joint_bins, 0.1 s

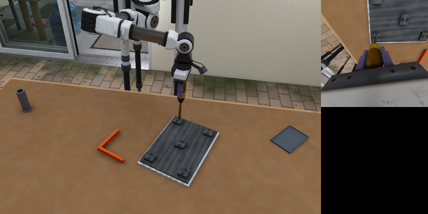R joints 29 108 -89 122 -74 81 10, 579 224 944, 0 0 -100, 99 -13 0, 35. Torso joints 620. Base. Camera 1552 299 1671, -75 -13 -64, -17 98 1

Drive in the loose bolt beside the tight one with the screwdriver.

128 128 127 128 127 128 128 2 128 128 128 128
